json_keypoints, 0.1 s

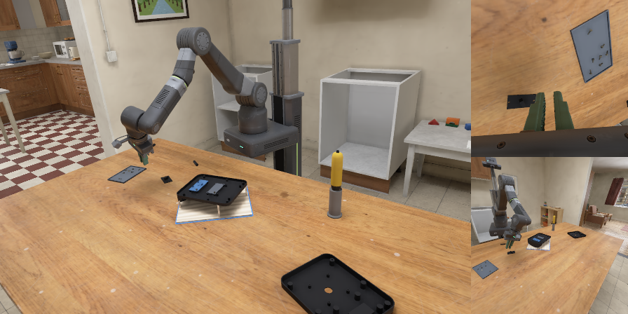R 636 49 111, -11 -40 -91, 21 -90 37, 11. Base. Camera 930 1305 630, -46 -79 -40, -85 53 -8
{"arm": {"points": [649.4, 96.7, 219.9, 633.1, 62.8, 104.8, 639.8, 34.6, 116.4]}, "base": [0.0, 0.0, 0.000]}

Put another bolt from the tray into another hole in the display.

{"arm": {"points": [657.7, 63.1, 219.9, 644.5, 35.8, 102.8, 646.5, 6.6, 113.5]}}
